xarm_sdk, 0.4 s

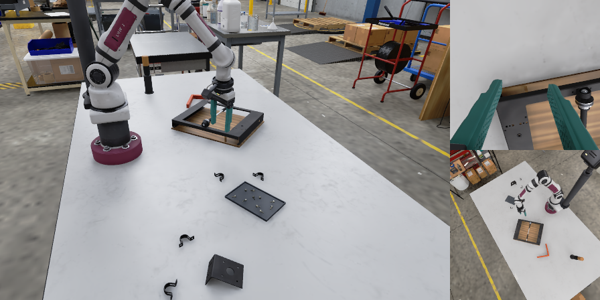R 356 -94 103, 0 14 -99, -48 87 12, 56. Camera 53 -998 575, 29 81 -52, 94 -33 1
arm.set_servo_cartesian([355.6, -94.3, 102.8, 172.8, 3.9, -151.5])
arm.set_gripper_position(594)

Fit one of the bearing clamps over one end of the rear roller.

arm.set_servo_cartesian([334.2, -188.3, 86.9, 174.9, -11.4, -158.1])
